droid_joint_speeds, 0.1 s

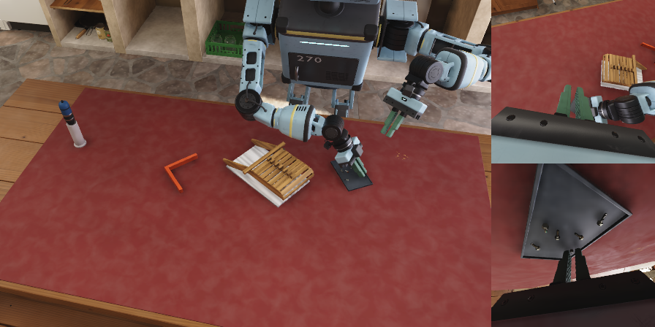R joints 87 2 -86 88 -131 53 15, 449 195 20, 19 60 -78, -95 30 0, 9. L joints 120 66 -74 123 -97 68 -157, 520 231 294, 52 -37 -77, -59 -81 -2, 10. Torso joints 389. Base. Camera 1567 51 1241, -65 -17 -74, -21 98 -3

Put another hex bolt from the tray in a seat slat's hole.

[-0.01, 0.00, 0.00, -0.01, -0.01, -0.01, 0.00, 0.91, 0.00, 0.00, 0.00, 0.00, 0.00, 0.00, 0.00, 0.91, 0.000, 0.000, 0.000, 0.00]
